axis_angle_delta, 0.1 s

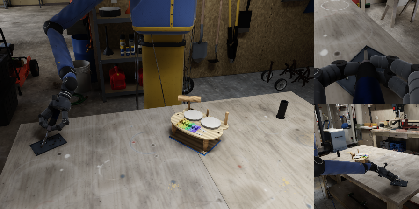R 749 -545 69, 80 -21 -55, -25 -97 1, 13, tips 0 -21 158, 15 15 159, -15 15 159. Base. Camera 1749 15 793, -87 -3 -50, -3 100 0

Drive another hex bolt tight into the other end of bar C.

position: -0.6 1.2 -1.2; rotation: -0.26 -0.68 -0.68 10.3; gripper: 0.0; thumb: 0.0 1.7 -1.0; index: 0.0 -1.4 -0.9; middle: 0.0 -1.3 -0.7
base: 0.0 0.0 0.0
